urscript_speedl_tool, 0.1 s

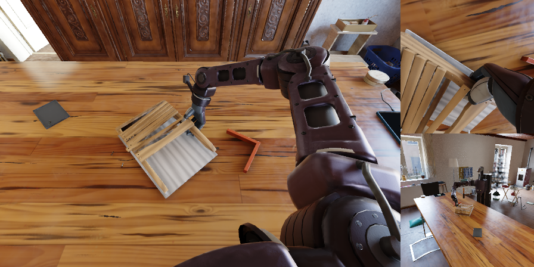R -65 499 399, -71 48 -52, 44 87 21, 0, tips 13 34 102, 18 48 105, 4 45 104, -10 58 102, -22 75 92. Base. Head -24 53. Camera 554, 0 80 60, 100 0 0

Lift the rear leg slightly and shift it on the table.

speedl(in_tool([0.003, 0.016, 0.005, 0.00, 0.00, 0.00]), a=5)
rq_move(255)
set_thumb([0.000, 0.000, 0.000])
set_index([0.000, 0.000, 0.000])
set_middle([0.000, 0.000, 0.000])
set_ring([0.000, 0.000, 0.000])
set_little([0.000, 0.000, 0.000])
set_base([0.000, 0.000, 0.00])
set_head([0.00, 0.00])
